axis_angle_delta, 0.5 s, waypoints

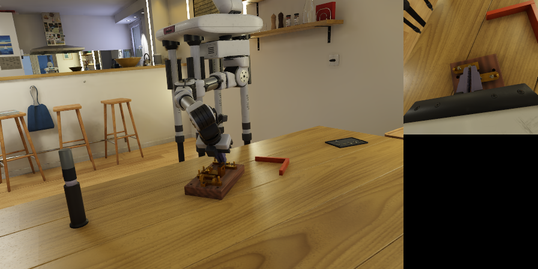R 605 -363 56, -31 50 -81, 84 55 1, 5. Base. Camera 1423 -922 399, -84 49 -24, 52 85 -7

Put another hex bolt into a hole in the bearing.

gripper: 1.3
base: 0.0 0.0 0.0
